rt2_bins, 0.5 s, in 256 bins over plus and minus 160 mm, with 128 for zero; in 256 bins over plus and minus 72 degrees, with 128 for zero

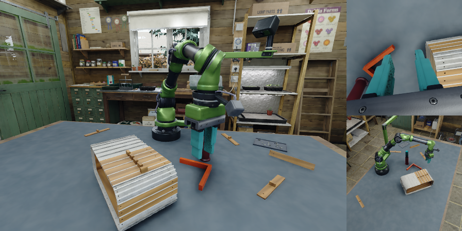R 479 207 171, -1 -2 -100, 73 -68 0, 35. Camera 864 198 366, -95 -17 -26, -18 98 0

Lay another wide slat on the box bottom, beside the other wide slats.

0 95 202 101 128 128 129 135
